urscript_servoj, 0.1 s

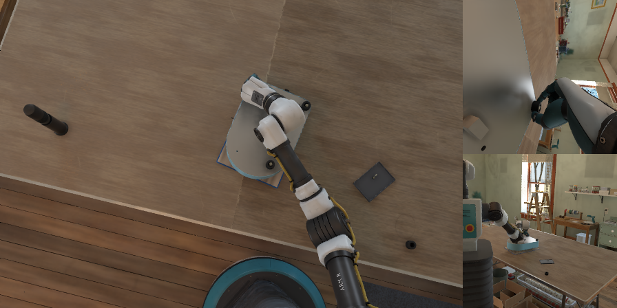R joints 35 33 65 29 -45 -60, 630 -566 102, 35 -60 -72, 86 51 0, 11, tips 15 29 124, 16 66 125, 6 45 64, -10 43 57, -21 41 52. Torso joints 319. Base. Camera 384 -189 1259, 13 -14 -98, -73 -69 0
servoj([0.6177, 0.5774, 1.1278, 0.5115, -0.7837, -1.0476])
rq_move(225)
set_thumb([0.015, 0.029, 0.124])
set_index([0.016, 0.066, 0.125])
set_middle([0.006, 0.045, 0.064])
set_ring([-0.010, 0.043, 0.057])
set_little([-0.021, 0.041, 0.052])
set_torso([0.319])
set_base([0.000, 0.000, 0.0000])

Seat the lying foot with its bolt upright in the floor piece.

servoj([0.6206, 0.5749, 1.1191, 0.5117, -0.7778, -1.0518])
rq_move(255)
set_thumb([0.016, 0.036, 0.123])
set_index([0.016, 0.060, 0.123])
set_ring([-0.011, 0.043, 0.057])
